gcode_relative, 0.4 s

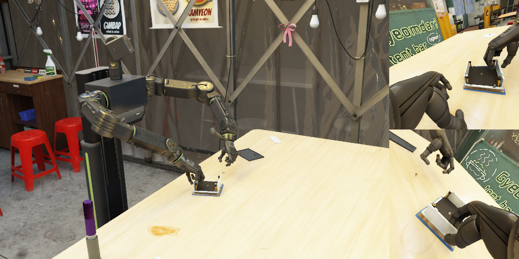R 563 -89 45, 2 7 -100, 89 46 6, 20, tips 13 23 105, 20 56 105, 6 56 105, -9 34 55, -18 34 49. L 602 88 68, -22 -36 -91, -86 51 0, 29, tips 13 -10 91, 13 -68 91, 5 -37 62, -8 -34 55, -18 -33 50. Base. Camera 1523 -1457 837, -54 78 -31, 83 56 -5

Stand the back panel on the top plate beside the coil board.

T1 G91 G1 X0.2 Y-0.6 Z24.4
